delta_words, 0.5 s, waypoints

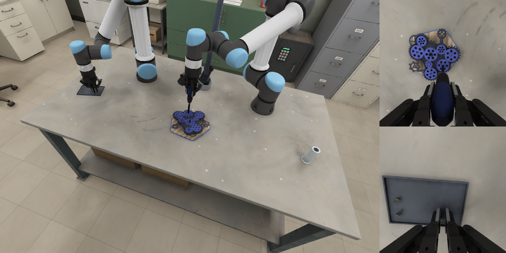R -557 768 959, 0 100 0, 100 0 9, 8. L 49 593 771, 0 100 0, -78 0 62, 30. Camera 796, 6 75 66, 100 -7 0

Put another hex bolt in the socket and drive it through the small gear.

R right 0 tipaway 0 open 1 L left 1 down 5 near 1 tipaway 0 close 10
